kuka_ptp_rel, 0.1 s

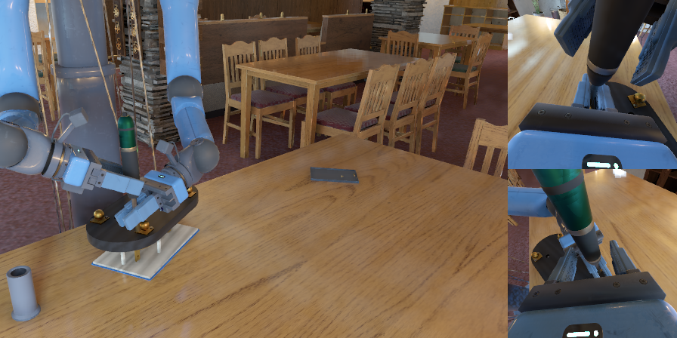R joints 14 9 93 65 -99 96, 515 -117 212, 15 89 -44, 99 -14 5, 62. L joints -21 10 74 70 -53 93, 526 -134 139, 27 -91 -32, -96 -26 -8, 14. Torso joints 724. Base. Camera 1291 -403 573, -74 55 -38, 58 81 3

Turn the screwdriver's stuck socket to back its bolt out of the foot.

L: PTP_REL {A1 -0.66, A2 -0.86, A3 0.93, A4 -0.40, A5 2.62, A6 1.15}
L: GRIP(0.0)
